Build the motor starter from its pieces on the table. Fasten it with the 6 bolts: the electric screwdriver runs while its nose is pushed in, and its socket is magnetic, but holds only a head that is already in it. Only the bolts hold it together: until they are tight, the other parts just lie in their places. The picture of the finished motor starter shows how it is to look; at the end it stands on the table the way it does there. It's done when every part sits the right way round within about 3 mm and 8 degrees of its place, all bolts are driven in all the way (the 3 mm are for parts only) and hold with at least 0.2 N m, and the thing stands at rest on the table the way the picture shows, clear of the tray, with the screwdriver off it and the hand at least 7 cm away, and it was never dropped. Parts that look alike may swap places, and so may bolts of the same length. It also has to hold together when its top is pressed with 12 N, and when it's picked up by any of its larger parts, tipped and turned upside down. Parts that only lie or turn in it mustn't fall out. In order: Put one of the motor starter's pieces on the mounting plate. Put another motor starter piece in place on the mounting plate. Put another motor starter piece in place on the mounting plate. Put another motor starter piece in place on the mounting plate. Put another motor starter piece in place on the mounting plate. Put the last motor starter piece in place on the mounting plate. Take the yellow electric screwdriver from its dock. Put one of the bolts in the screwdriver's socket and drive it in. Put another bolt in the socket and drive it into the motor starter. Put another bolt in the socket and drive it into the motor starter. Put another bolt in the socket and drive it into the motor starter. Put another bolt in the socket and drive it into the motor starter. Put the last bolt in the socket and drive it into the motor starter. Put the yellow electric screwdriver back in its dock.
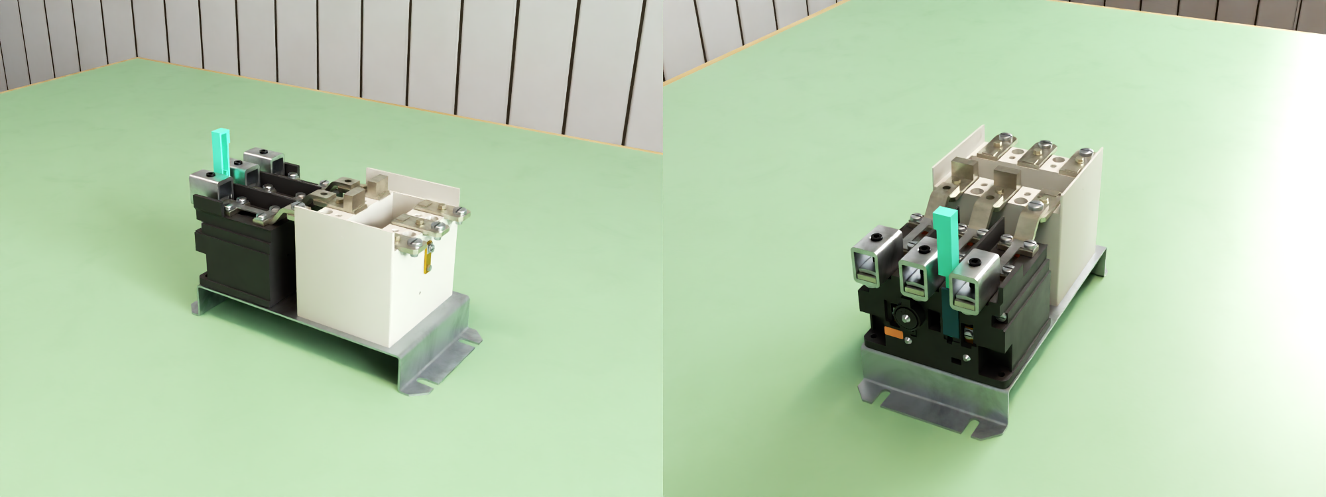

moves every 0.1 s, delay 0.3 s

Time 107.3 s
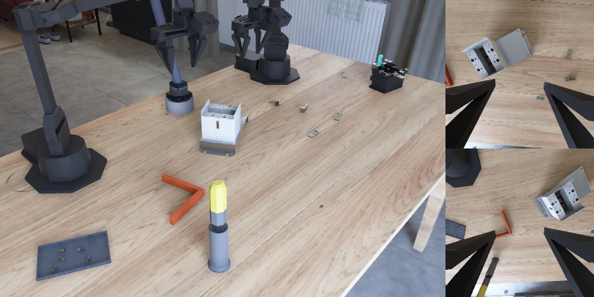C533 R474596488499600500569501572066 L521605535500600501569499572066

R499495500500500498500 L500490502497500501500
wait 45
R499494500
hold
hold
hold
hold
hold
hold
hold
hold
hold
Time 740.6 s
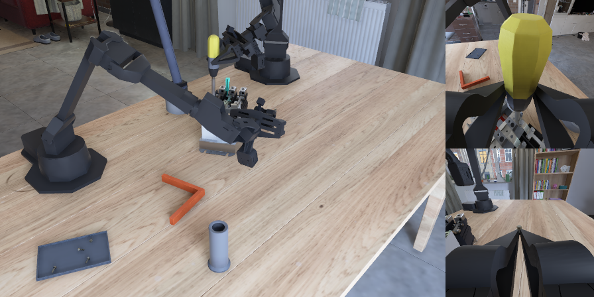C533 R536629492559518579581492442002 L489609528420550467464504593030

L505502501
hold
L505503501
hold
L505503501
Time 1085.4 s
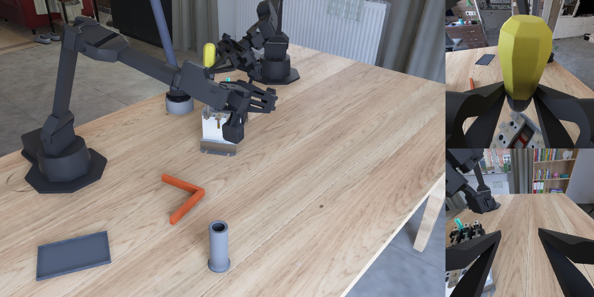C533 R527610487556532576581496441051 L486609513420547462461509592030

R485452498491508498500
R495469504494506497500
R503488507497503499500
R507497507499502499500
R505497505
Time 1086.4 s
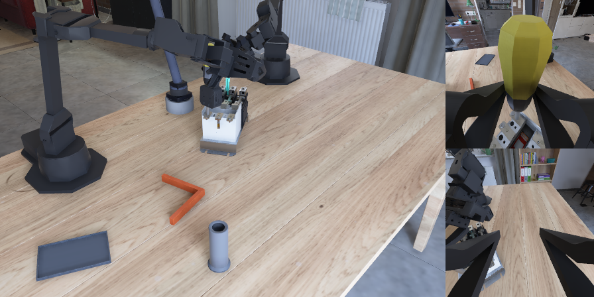C533 R520595484562547562573495431054 L486609513420547462461509592030

hold
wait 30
L503490502499500499500
L503462505495500502500
L506448505493499503500
L511443504493498503500
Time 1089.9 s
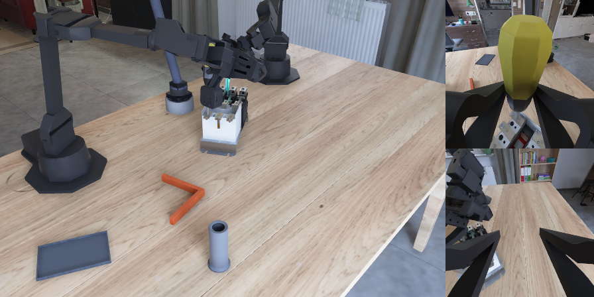C533 R521596484562548562573496431054 L486609513420547462461509592030

L522440500494494503500
L534439496493492502500
L545446492494489501500
L554454489494488501500
L557472485496487500500
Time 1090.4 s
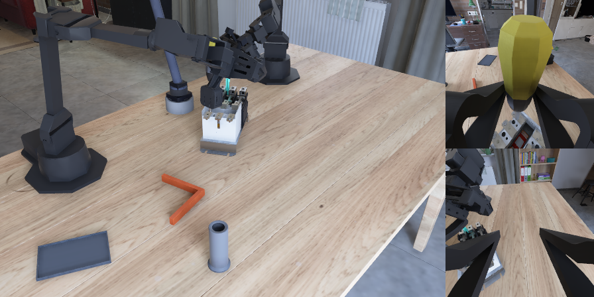C533 R521596484562548562573496431054 L490604512422547459458507590030

L556492481499486500500
L551504477501486500500
L546514472501486500500
L540523469501488500500
L535523468500489499500
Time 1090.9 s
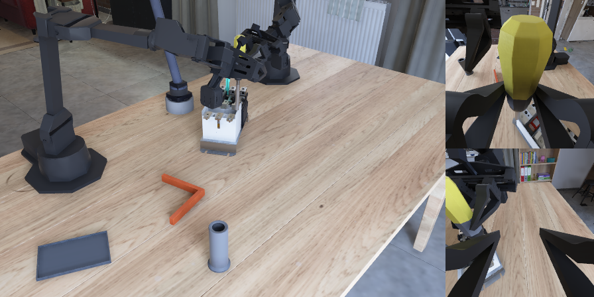C533 R521596484562548562573496431054 L510603505430549448443506582030

L526515472499491500500
L517508477498492500500
L510499484
hold
L503483495496498500500
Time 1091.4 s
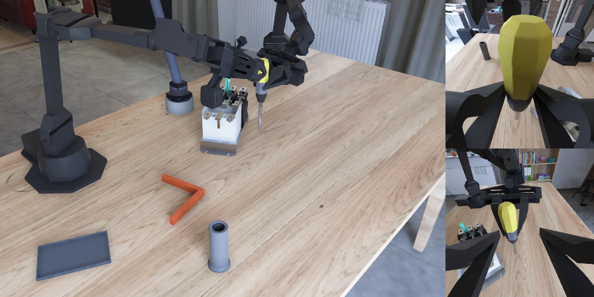C533 R521596484562548562573496431054 L522615495438553442434503575030

L502475499495499500500
L501473500494499501500
hold
hold
hold
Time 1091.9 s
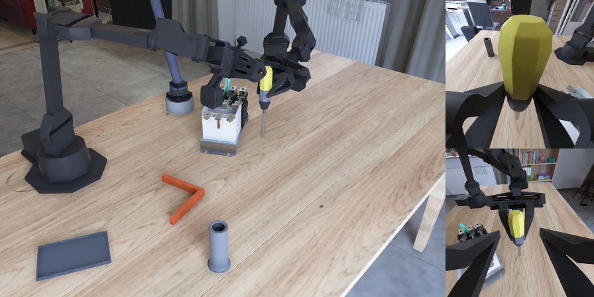C533 R521596484562548562573495431054 L523618493440553441432504573030

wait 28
R502494502
R504494504500500498503
R507496509
R510497514501499498493
R512498517
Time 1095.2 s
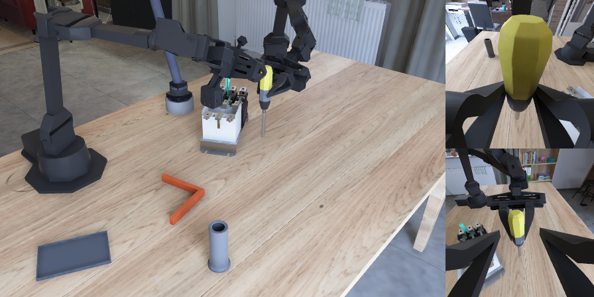C533 R521596485562548563573496432057 L523618493440553440431504573030

R514500518501499499500
R515500517501500499500
R515501515
R514501513
R513500511
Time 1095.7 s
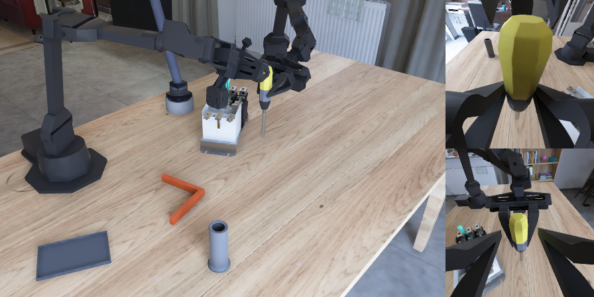C533 R524598489561548564574496432050 L523618493440553440431504573030

R511498510
R509496508501500498460
R507493506501500498460
R505492504501500498460
R504491503500501497460
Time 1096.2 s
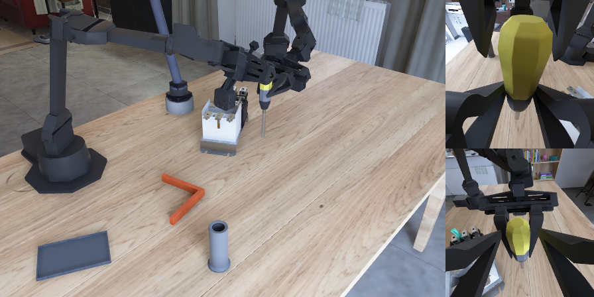C533 R528602494560548564574497432050 L523618493440553440431504573030

hold
hold
hold
hold
hold
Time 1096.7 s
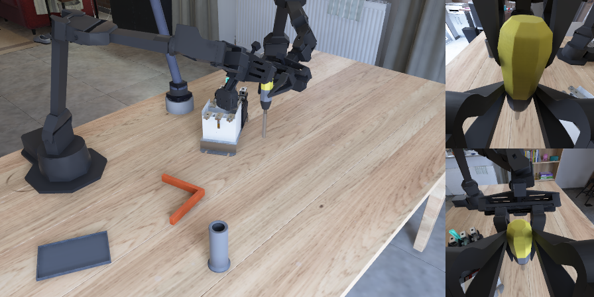C533 R529602494561548564574497432030 L524618493440553440431505573030

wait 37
L497473501496500501522
hold
hold
hold
hold
hold
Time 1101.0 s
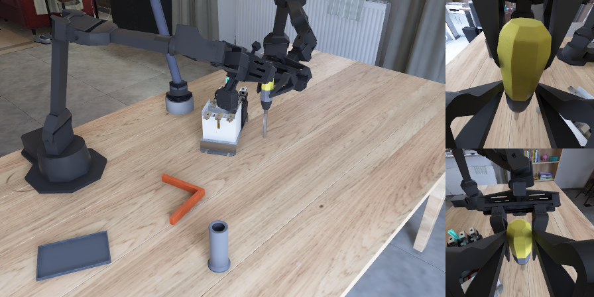C533 R529602494561548563573496432030 L524618493440553440431504572048

L499473503
L503469508494500500500
R501490502501500498500 L508464513
L514459519
L519455522
L520455524
L518458524
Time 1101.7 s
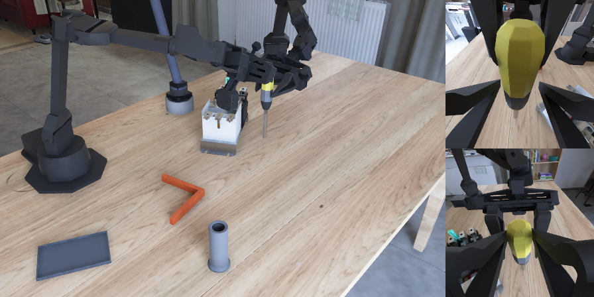C533 R529602494561548563573497432030 L525617494440553440431504573052

L515461521
L510465516
L506469511
hold
hold
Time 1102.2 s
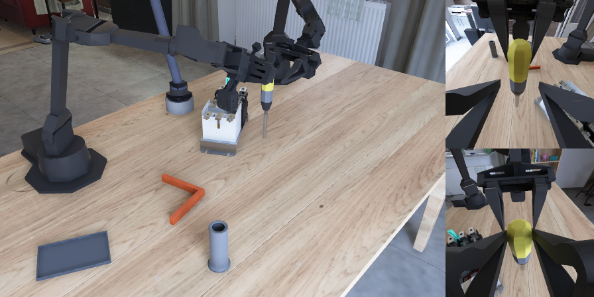C533 R530603494561548563573497432030 L532611501440552440431505572052

L500474506
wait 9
R497483499
R492472494500501495500
R488464483500503494500
R486458468500506494500
R482454455500508494500
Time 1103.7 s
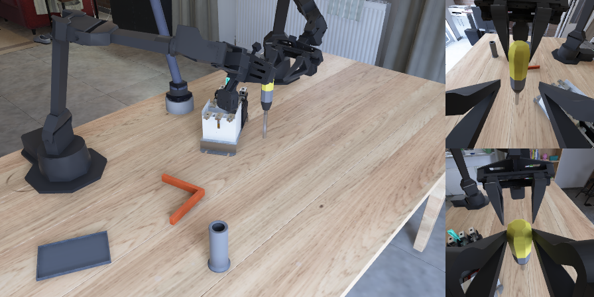C533 R529603495560548564573497432030 L533610502440552440431504572052

R480453447500510494500
R478452442499511493500
R477449439498512492500
R475448437498513491500
R474450437498514492500
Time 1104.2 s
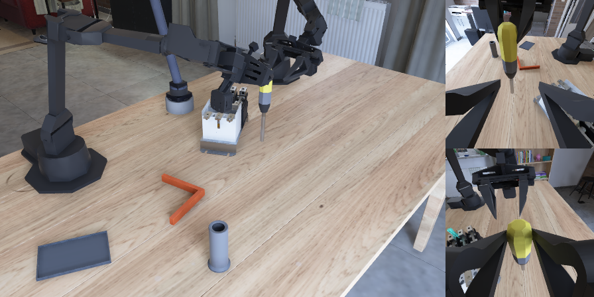C533 R527599483564548560569498427030 L533610502440552440431504572052

R474452438498514492500
R474453440498514493500
R473453441497515493500
R472452441497515493500
R472458438497516494500
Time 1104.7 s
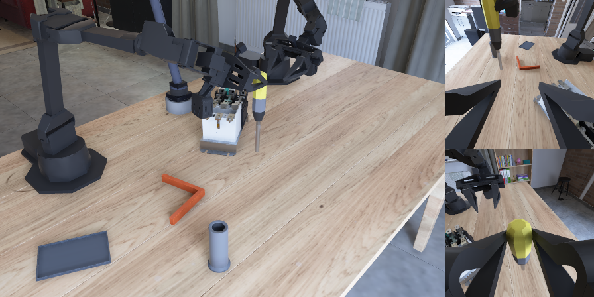C533 R520591458575547548555497417030 L533610502440552440431504572052

R474470435499516496500
R475476433499517497500
R474477432500517497500
R474478432499517497500
R474479433499517497500
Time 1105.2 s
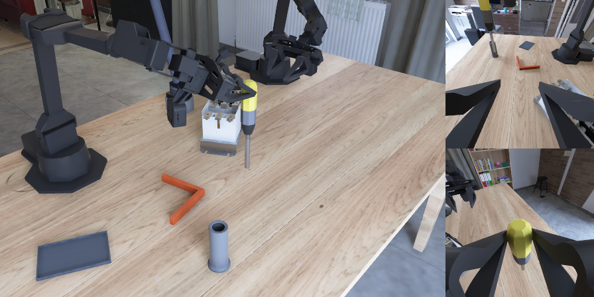C533 R513586433583546532538497407030 L533610502440552440431504572052

R475482437499517497500
R477487443498515497500
R481497454499512497500
R486509468500509498500
R490508482499506498500
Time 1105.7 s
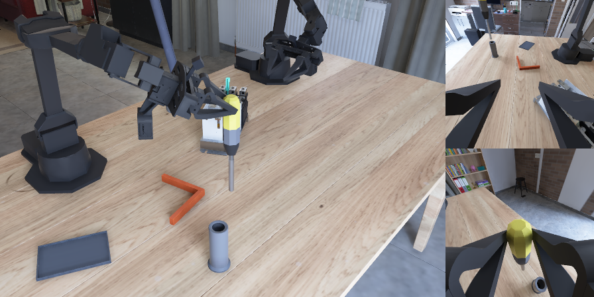C533 R502582405588546512514498401030 L533610502440552440431504572052

R492496496497504496500
R493485503496502495500
hold
hold
hold
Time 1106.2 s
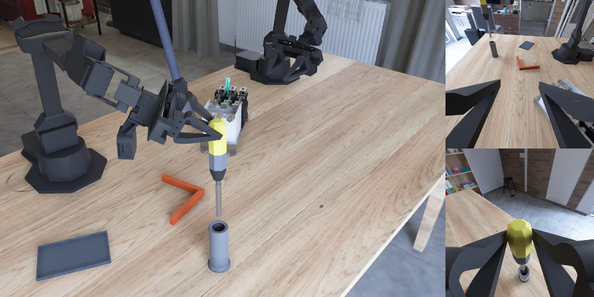C533 R498588395589546503505498400030 L533610502440552440431504572052

R495470506
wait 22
R495471506
R495473506
R496481505496501496500
R497498500498501497500
R499514498499501498500
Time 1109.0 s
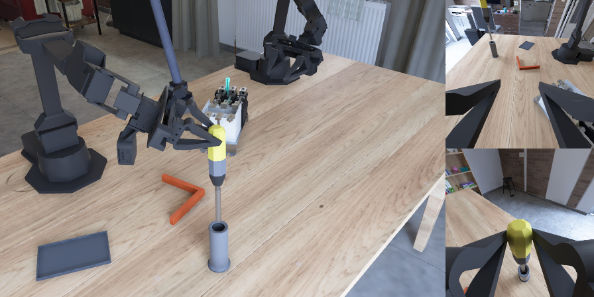C533 R498590395589546503505498400030 L533610502440552440431504572052

R500523499500501498500
R502529500
R502533500
R502533501
R502532502500502498500
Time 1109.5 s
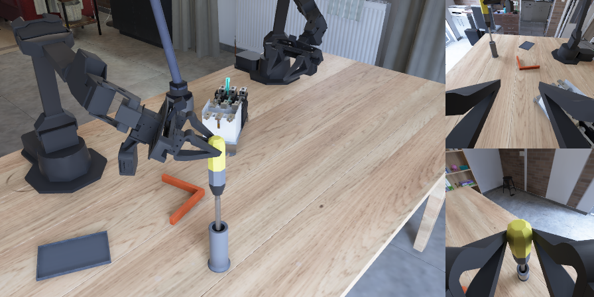C533 R497598394589546503505498400030 L533610502440552440431504572052

R502530502
R503525501
R504519500500501499500
R503512499
R503507500
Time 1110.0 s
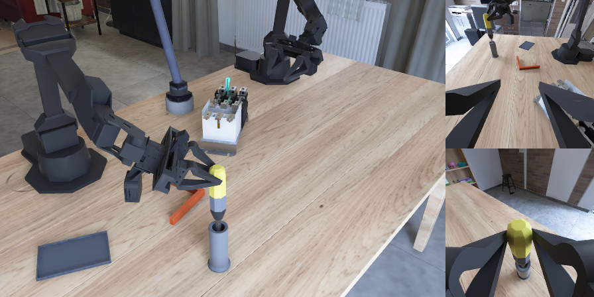C533 R498612394589546502504498400030 L533610502440552440431504572052

R502502500
R502499500499501498522
hold
hold
R501497501500500499500
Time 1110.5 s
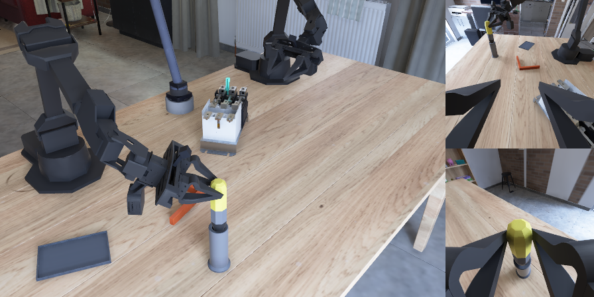C533 R498618394589546502503498400035 L533610502440552440431504572052

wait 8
R500492501499500499500
R496482502497499498500
R490473503495499497500
R481467503
R473463503
R470462503496500497500
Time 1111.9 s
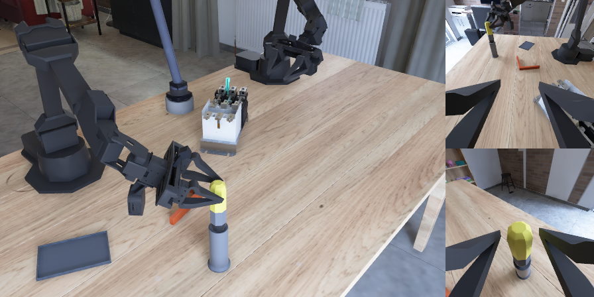C533 R498618394589546502503498400052 L533610502440552440431504572052

R471465502497501497500
R476469503
R482473503
R488476504
R493479504
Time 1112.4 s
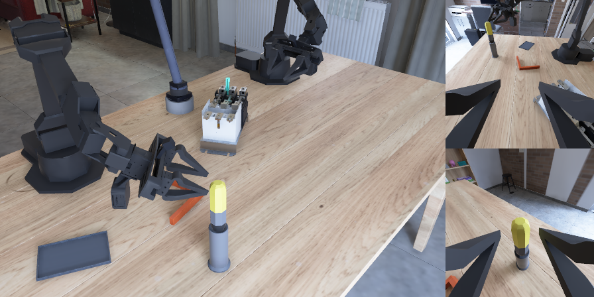C533 R490613394589546501503496400052 L533610502440552440431504572052

hold
hold
hold
hold
hold
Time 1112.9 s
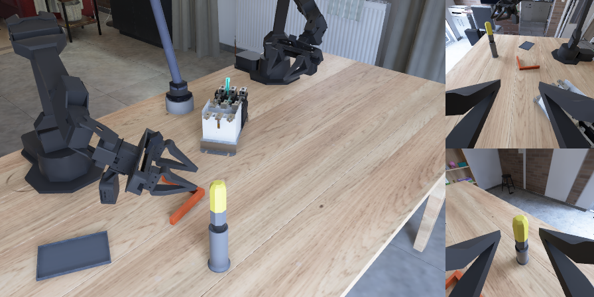C533 R487611394589545501503497400052 L533610502440552440431504572052

hold
hold
hold
hold
hold
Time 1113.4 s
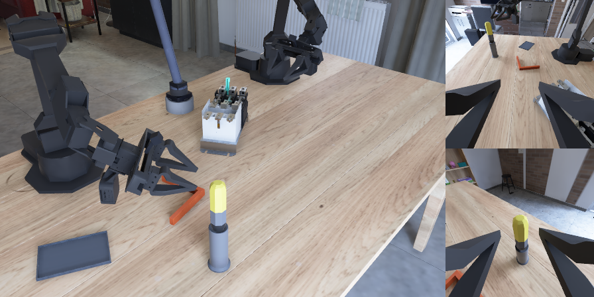C533 R487611394589545501503497400052 L533610502440552440431504572052

hold
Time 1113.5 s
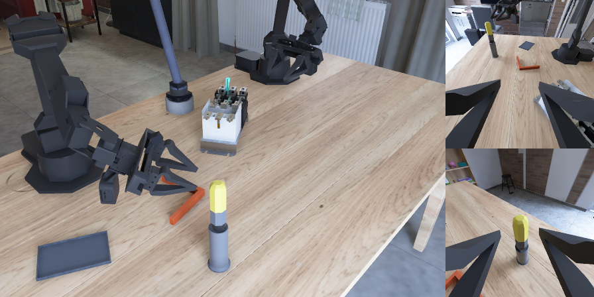C533 R487611394589545501503497400052 L533610502440552440431504572052

hold
hold
hold
hold
hold
hold
hold
hold
hold
hold
hold
hold
hold
hold
hold
hold
hold
R497481503497500498500
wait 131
R499483502
done
